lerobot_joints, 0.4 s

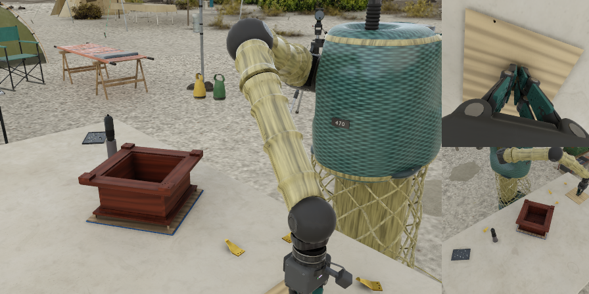R joints 112 -11 42 74 -46 -52 -25, 771 234 22, 1 0 -100, 100 -9 1, 7. Torso joints 574. Base. Camera 1361 551 661, -68 -63 -37, -67 74 -1
{"j1.pos": 112.1, "j2.pos": -11.4, "j3.pos": 41.9, "j4.pos": 74.4, "j5.pos": -45.9, "j6.pos": -51.9, "j7.pos": -24.7, "grip.pos": 7, "t1.pos": 574.4, "forward.pos": 0.0, "left.pos": 0.0, "turn_left.pos": 0.0}

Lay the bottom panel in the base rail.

{"j1.pos": 112.5, "j2.pos": -11.2, "j3.pos": 42.0, "j4.pos": 74.8, "j5.pos": -45.8, "j6.pos": -52.0, "j7.pos": -24.7, "grip.pos": 0, "t1.pos": 574.5, "forward.pos": 0.0, "left.pos": 0.0, "turn_left.pos": 0.0}
